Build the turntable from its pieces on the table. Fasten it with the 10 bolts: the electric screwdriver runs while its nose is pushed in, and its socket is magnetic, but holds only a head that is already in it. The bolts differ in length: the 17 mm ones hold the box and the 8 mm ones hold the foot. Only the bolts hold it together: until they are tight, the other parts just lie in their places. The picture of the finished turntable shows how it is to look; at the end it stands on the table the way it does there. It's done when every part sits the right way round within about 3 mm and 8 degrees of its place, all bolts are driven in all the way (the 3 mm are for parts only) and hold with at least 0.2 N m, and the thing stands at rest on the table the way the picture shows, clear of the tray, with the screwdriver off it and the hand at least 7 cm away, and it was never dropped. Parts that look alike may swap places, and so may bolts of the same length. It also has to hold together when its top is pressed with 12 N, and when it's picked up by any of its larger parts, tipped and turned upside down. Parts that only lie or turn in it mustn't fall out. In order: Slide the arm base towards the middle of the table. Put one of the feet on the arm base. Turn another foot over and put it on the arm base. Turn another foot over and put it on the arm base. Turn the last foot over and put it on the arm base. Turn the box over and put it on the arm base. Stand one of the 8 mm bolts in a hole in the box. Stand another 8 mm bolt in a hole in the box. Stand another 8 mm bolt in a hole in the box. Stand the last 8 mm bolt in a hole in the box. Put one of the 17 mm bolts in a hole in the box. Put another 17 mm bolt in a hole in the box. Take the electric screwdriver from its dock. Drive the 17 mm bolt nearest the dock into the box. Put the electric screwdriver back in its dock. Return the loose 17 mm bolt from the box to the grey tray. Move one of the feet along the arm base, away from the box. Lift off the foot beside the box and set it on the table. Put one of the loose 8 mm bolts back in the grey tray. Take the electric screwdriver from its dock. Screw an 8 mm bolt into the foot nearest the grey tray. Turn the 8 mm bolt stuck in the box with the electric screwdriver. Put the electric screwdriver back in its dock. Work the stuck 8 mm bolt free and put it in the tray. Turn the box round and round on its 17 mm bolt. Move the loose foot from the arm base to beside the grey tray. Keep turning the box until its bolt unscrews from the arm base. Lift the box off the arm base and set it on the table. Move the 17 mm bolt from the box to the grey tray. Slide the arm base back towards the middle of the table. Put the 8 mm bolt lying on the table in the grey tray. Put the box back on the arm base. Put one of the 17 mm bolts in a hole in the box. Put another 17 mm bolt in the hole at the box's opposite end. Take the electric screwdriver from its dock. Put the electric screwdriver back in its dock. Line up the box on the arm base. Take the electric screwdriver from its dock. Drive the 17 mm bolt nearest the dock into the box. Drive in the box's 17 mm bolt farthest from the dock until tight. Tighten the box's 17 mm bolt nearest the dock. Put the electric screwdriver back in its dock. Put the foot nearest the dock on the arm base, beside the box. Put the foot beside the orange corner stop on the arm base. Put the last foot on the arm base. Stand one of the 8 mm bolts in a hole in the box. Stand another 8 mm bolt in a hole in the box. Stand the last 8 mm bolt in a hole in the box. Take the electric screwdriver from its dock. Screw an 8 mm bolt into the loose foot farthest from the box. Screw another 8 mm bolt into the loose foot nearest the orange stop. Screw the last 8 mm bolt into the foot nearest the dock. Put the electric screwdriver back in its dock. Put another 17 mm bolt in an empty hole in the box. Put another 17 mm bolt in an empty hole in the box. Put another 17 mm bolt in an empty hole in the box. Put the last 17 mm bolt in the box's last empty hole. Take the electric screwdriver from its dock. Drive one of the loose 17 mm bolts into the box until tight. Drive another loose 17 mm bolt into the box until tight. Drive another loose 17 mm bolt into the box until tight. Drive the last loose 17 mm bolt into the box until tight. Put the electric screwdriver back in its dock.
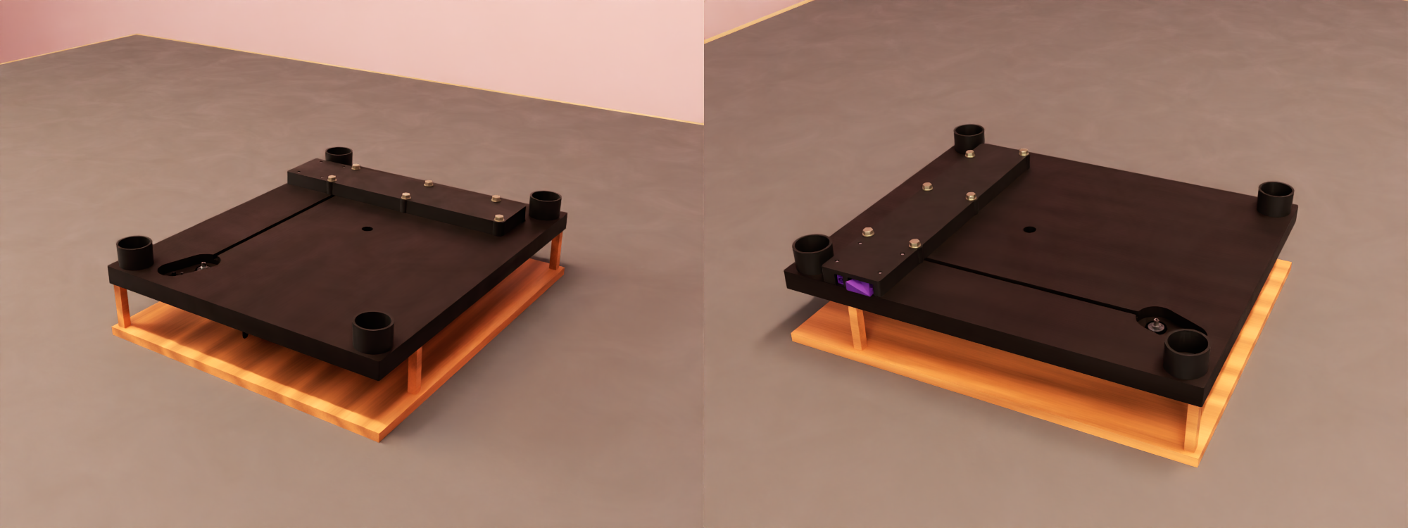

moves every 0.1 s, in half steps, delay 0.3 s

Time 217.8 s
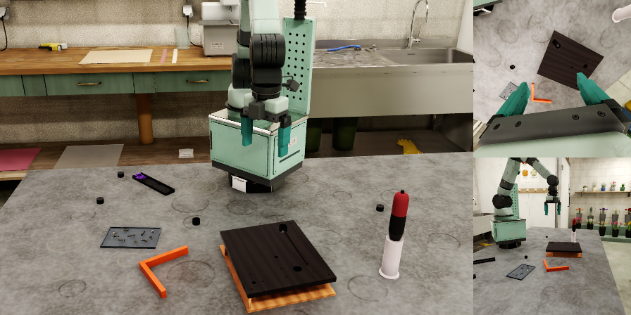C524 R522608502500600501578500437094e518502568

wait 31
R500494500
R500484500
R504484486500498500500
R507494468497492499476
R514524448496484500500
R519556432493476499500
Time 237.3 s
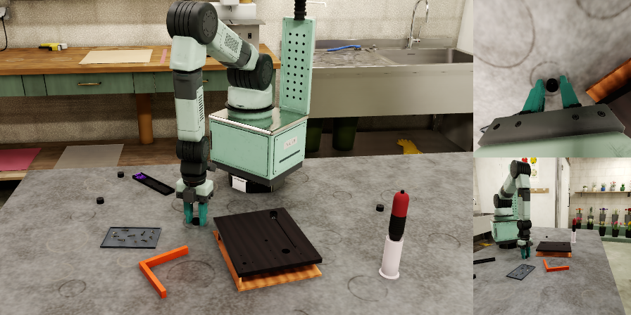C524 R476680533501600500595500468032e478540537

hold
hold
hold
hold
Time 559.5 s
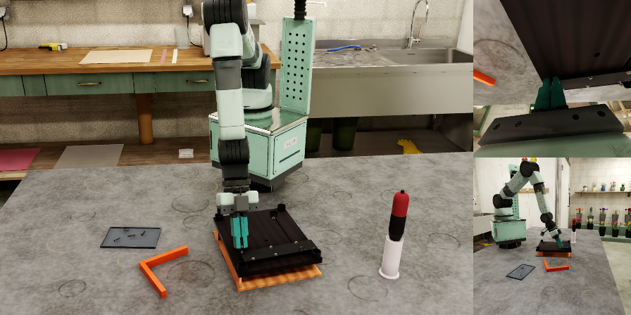C524 R508663479507589455596505526006e499534533

R502498499503498496500
R499498498502496495500
R497500499
R499502498
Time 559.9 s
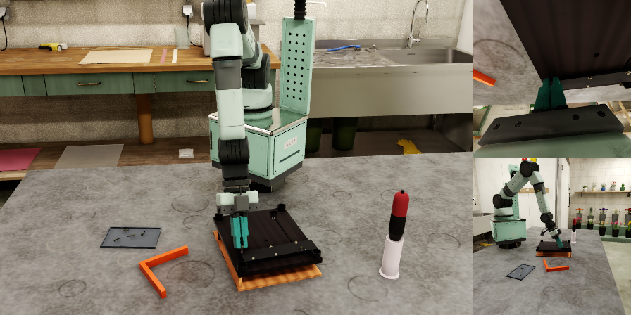C524 R508662479508589455596504527006e498534534

R500504500
R500504500
hold
R500502500500500500500
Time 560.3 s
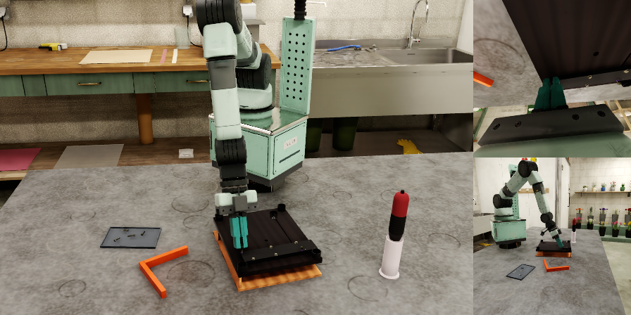C524 R508663479511589456596503528006e495534534

hold
hold
hold
hold
hold
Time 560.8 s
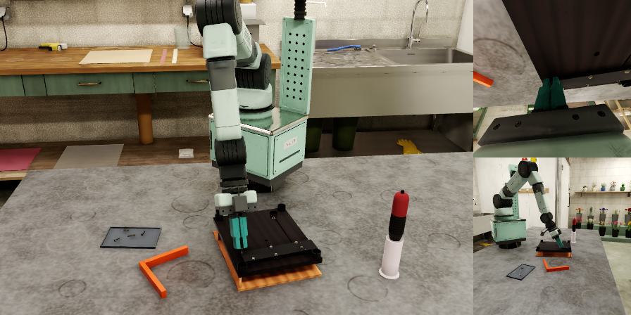C524 R508663479511589455596503528006e495535534

hold
hold
hold
hold
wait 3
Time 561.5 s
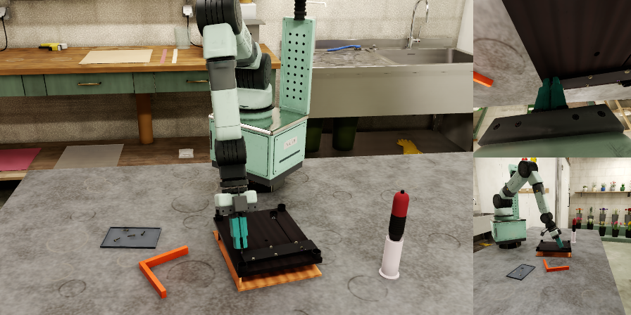C524 R508663479511589455596503528006e495535534

R500500500
R500498500
R500498500499500498500
hold
R501500502
R501502502
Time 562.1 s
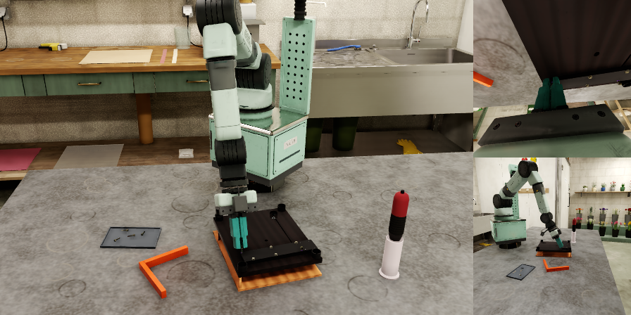C524 R508662479511589455596503528006e494534534

R500504500
R500504500
hold
hold
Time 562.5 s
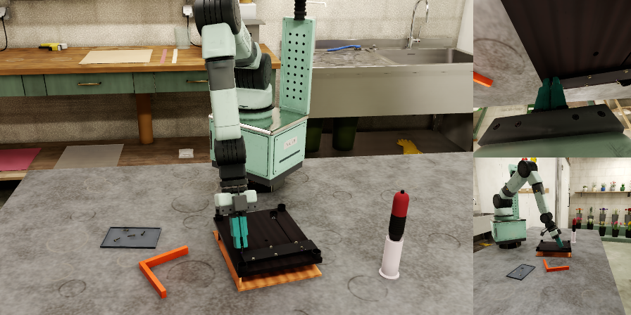C524 R508663479511589455596502528006e494535534

hold
hold
hold
hold
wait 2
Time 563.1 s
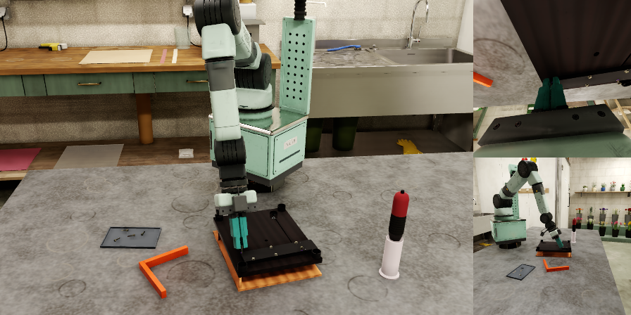C524 R508663479511588455596502528006e494535534

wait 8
R500498500
R498498501501502502500
R498498501499504503500
R500500500497504504500
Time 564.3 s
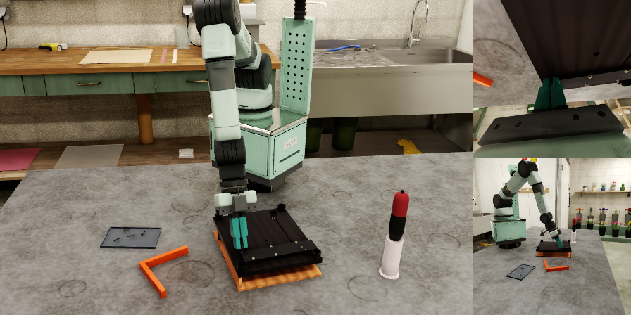C524 R508663479511588455596502528006e494535534

R500502500499502503500
hold
R500502500
R500502500
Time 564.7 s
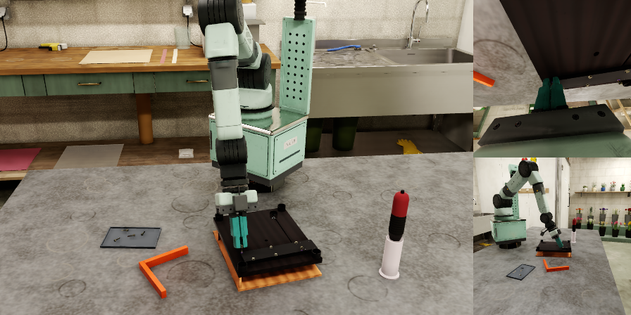C524 R508663479509588454596504526006e497534534

hold
R500502500
hold
hold
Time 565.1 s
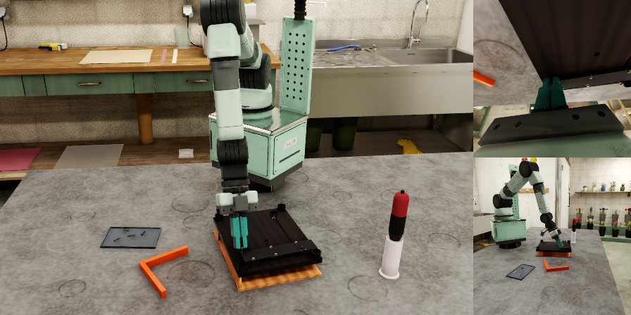C524 R508663479509589454596504526006e497534533

hold
hold
hold
hold
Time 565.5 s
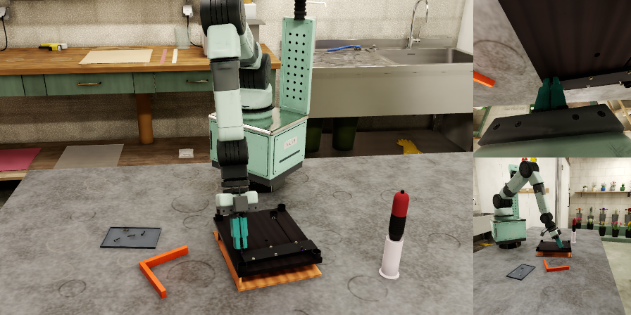C524 R508663479509589454596504526006e497534533

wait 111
R499504503
R499506503502500499500
R497506504
R498504501502500499500
R500504500
R502504499
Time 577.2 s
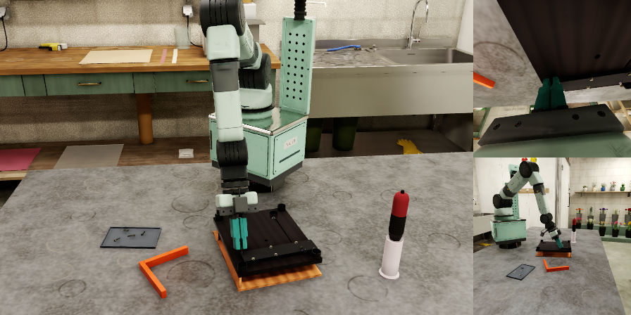C524 R508664479509589455596503526006e497535533

hold
R500500500
hold
hold
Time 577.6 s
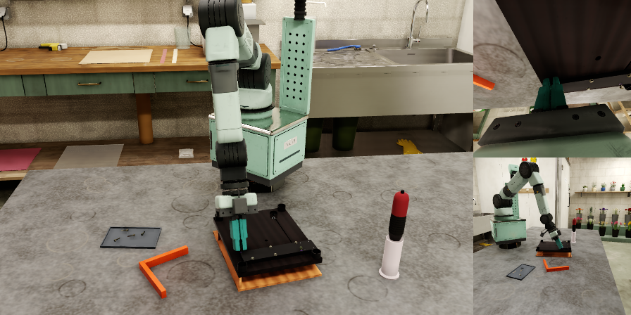C524 R508665479509589455596503526006e496536533

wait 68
R500500500500500500514
R500500500500500500505
hold
hold
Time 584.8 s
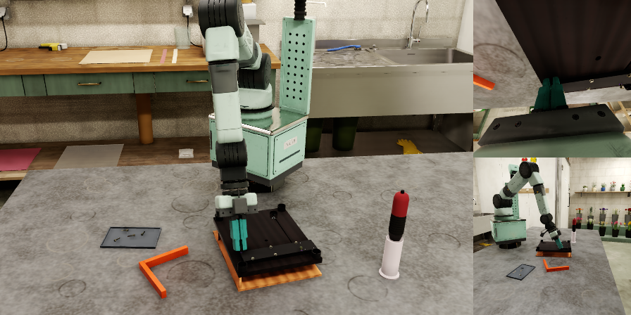C524 R508665479509589455596503526006e496536533

hold
hold
hold
hold
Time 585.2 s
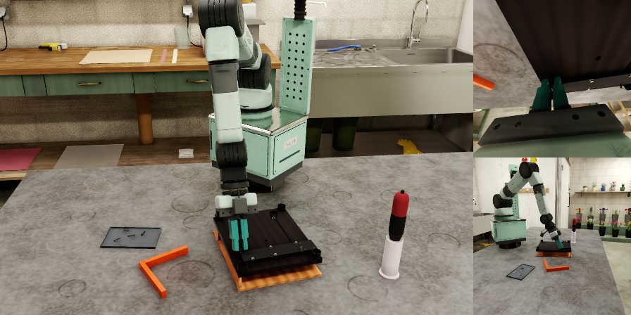C524 R508665479509589455596503526011e496536533

R500498500
R500494500
R500490500
R500484500
R500480500
R500476500
R507468501504498503500
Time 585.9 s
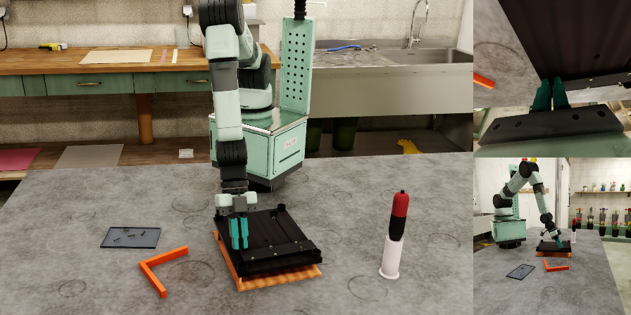C524 R508662479509589455596503526011e496534534

R521458500507496505500
R545450498514490513540
R571452499521484520540
R594452500528476525540
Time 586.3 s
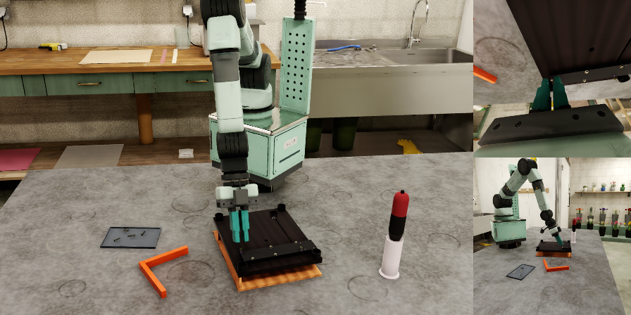C524 R510655479508591459596505528011e500528537

R598454500534472527529
R598456498535468526500
R598456498534466524500
R594458500531464519500
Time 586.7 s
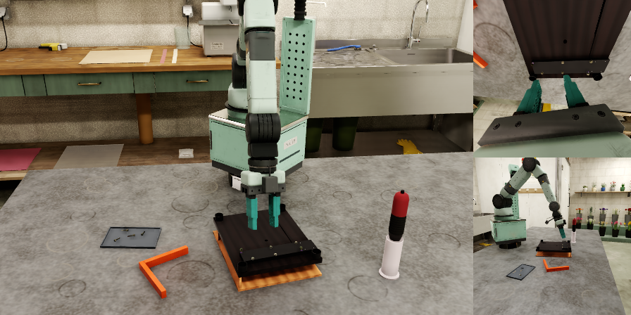C524 R526646479498597475589513543060e523523541

R599458501530460513500
R603456499527458508500
R605456498523458503500
R604456497517460497500
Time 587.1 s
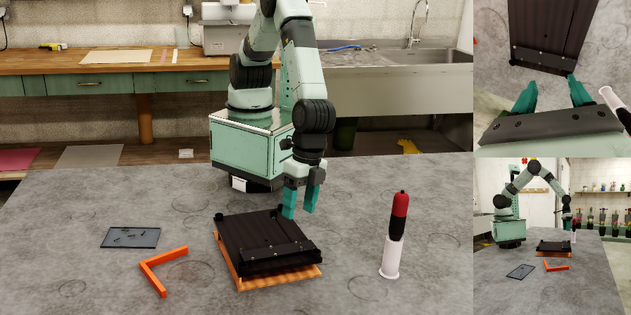C524 R546637479488599496573511568060e535525541

R600456494512462493500
R603456492506462490500
R608454492502464487500e535516501
R603456491498470488500
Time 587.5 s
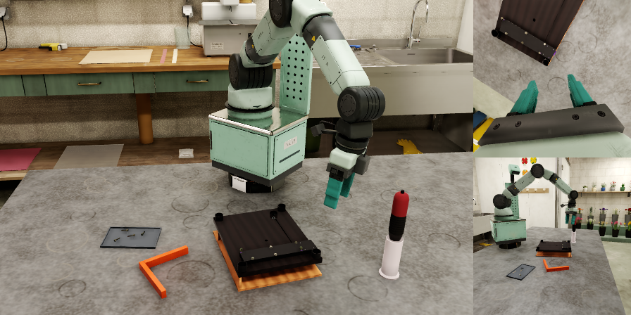C524 R567628478489599506550501587060e541530539

R598458491495474487500
R586472493494480490500
R559492494496488493500
R537504497497494495500
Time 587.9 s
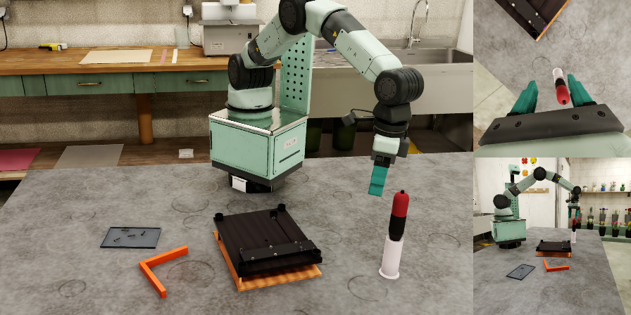C524 R591617476497600503527498596060e548533539

hold
hold
hold
hold
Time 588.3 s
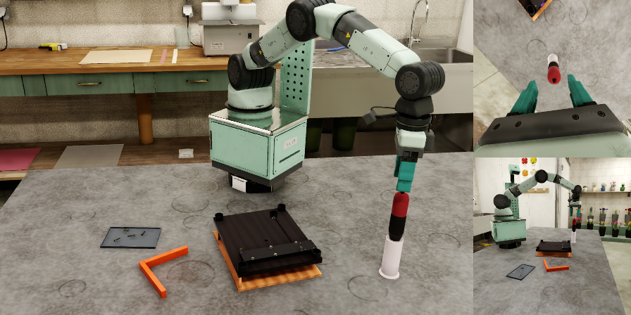C524 R597618476500600501523499597060e551536539

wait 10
R503516501500500500494
R505544502
R506566503
R505570504
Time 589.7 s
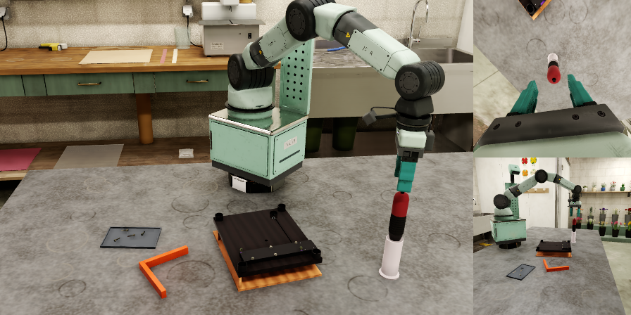C524 R598618476500600501523499597060e551536539

R502566503
R500558500
R500552500
R500544500
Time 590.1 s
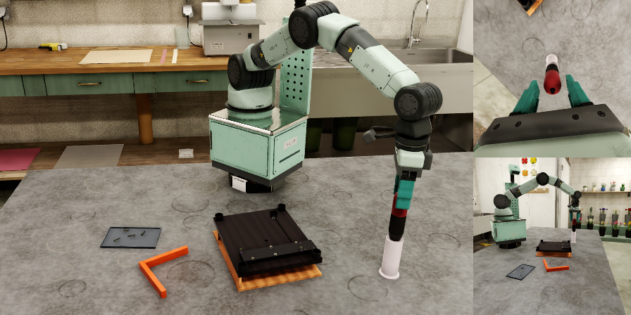C524 R599634477500600501523499597054e553542536

R502530499
R500520500
R500508500
R500502500
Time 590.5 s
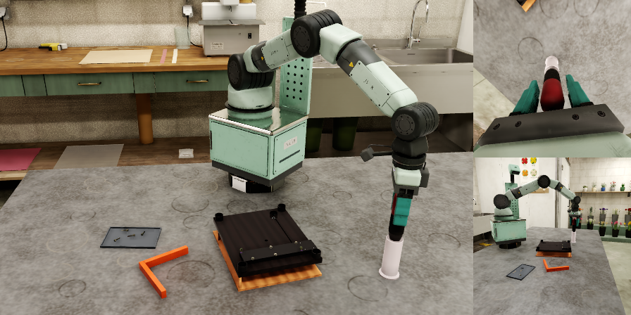C524 R599642477500600501523499597054e554546534

hold
R500500500500500500460
R500500500500500500460
R500500500500500500460
R500500500500500500462
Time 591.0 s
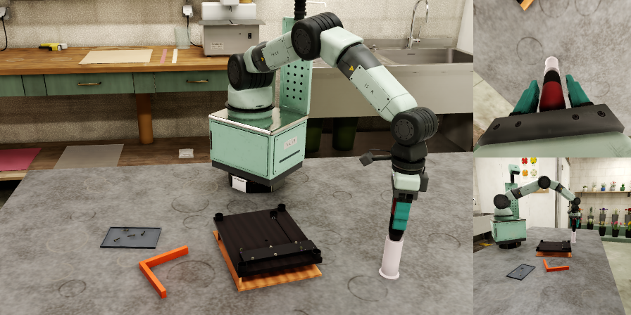C524 R599642477500600501523499597054e554547534

hold
hold
R500496500
R500490500
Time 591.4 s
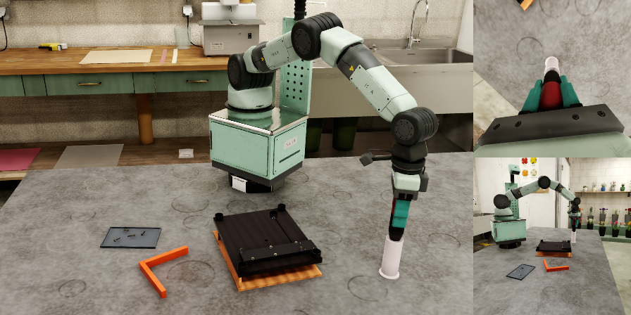C524 R599642477500600501523499597034e554547534

R500476500
R500458500
R500440500
R500428500
R502416499
R502414499
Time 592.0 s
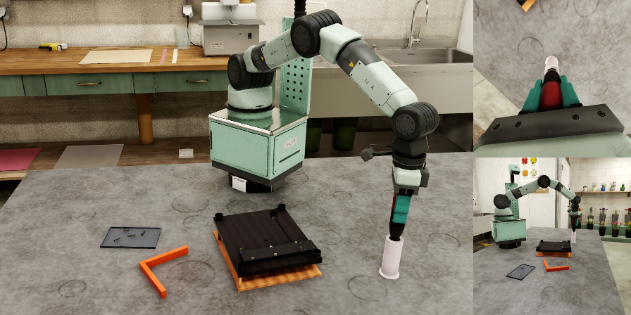C524 R599637477500600501523499597034e553543535

R500420500
R500432500
R500452500
R500468500
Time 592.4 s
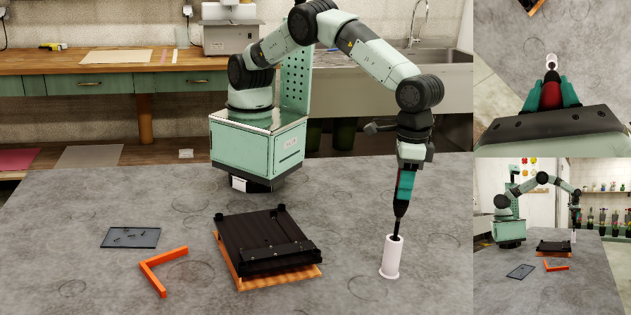C524 R599620477500600501523499597034e551536539

R500484500
hold
hold
hold
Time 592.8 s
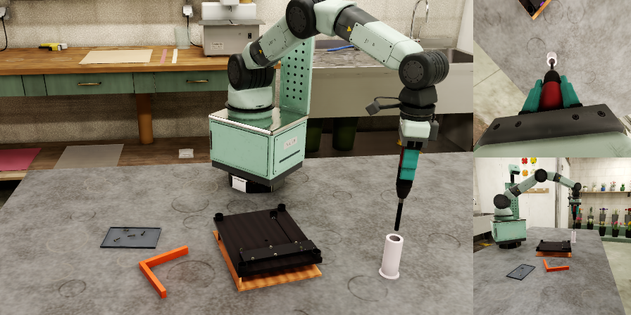C524 R599611477500600501523499597034e551534540

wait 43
R500496500
R501490502
R497484502
R480482502500508500500
R457484501500520500500
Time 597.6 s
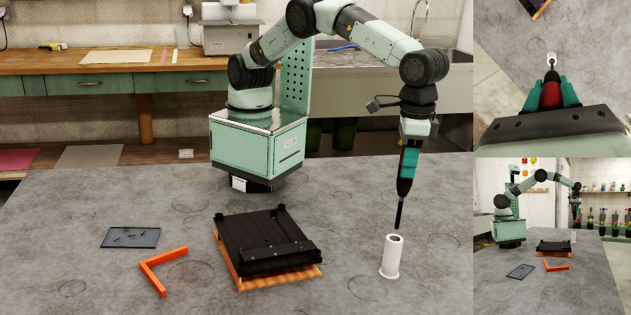C524 R599611477500600501523499597034e551534540

R428494502500540500500
R407504502500556500500
R401510503500566500500
R406508505501570502500
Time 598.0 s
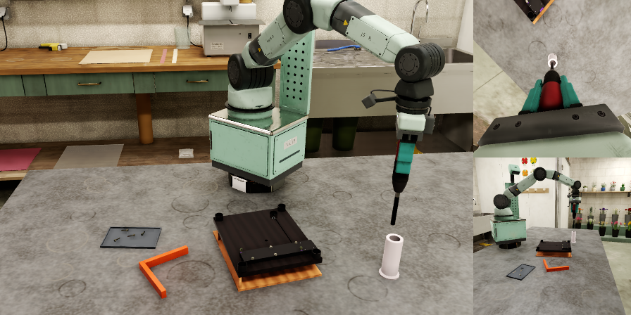C524 R591608477500600501537499593034e546529542

R406508505501574502500
R411510504500572500500
R407510506500572500500
R405510507500568500500
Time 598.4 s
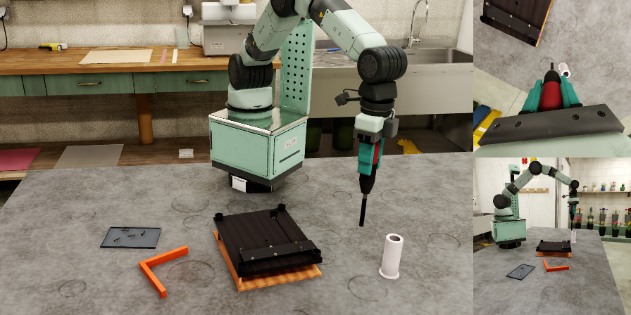C524 R573610478500600501572500569034e539521546

R409512505500560500500
R422514505500546500500
R447518504501530502500
R471522502501516502500
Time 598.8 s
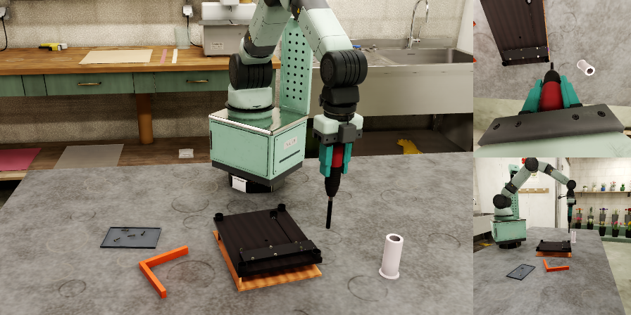C524 R554613479500600500597500526034e533517549

R489516501
hold
hold
hold
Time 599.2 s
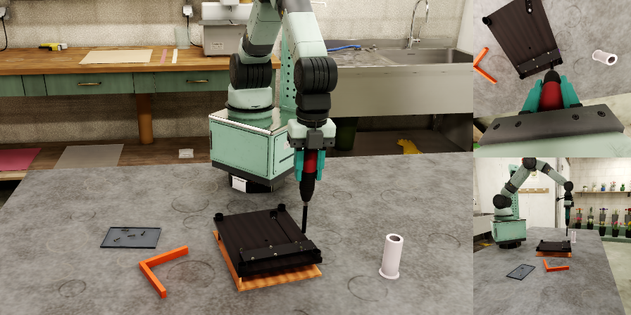C524 R545618480500600501600500506034e531517548

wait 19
R500500500
R502510499
R501522497
R501526497e510512490
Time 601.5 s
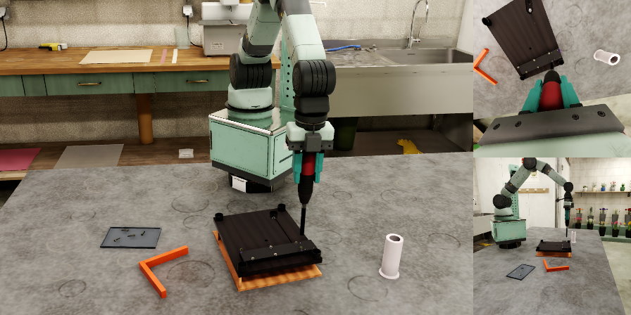C524 R544618480500600501600500507034e531517548

R501524497
R501518497
R499516498
R499512498
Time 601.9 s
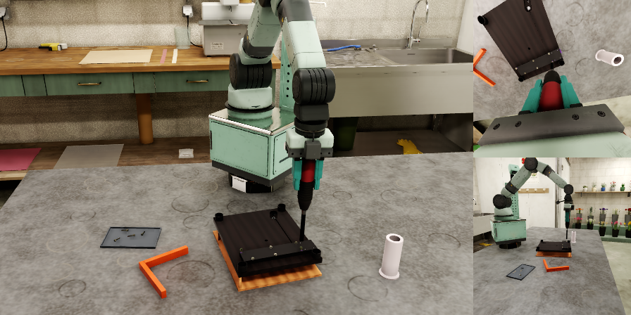C524 R545623479500600501600500507034e532519546

R500508500
hold
hold
hold
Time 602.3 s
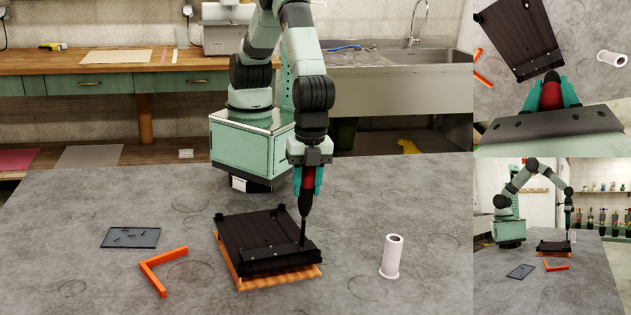C524 R545626479500600501600500507034e532521544

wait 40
R503498501498500501500
R504500503
hold
R500504500
R500506500
